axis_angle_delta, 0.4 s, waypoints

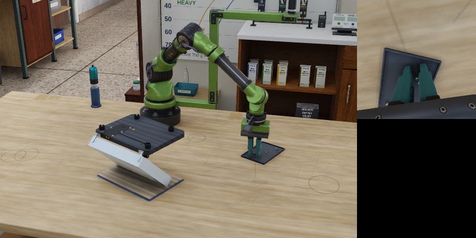R 232 420 17, -2 0 -100, 0 -100 0, 15. Camera 1824 575 840, -88 -24 -40, -26 97 -1

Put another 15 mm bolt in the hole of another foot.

position: 0.0 0.0 0.0; gripper: 0.0
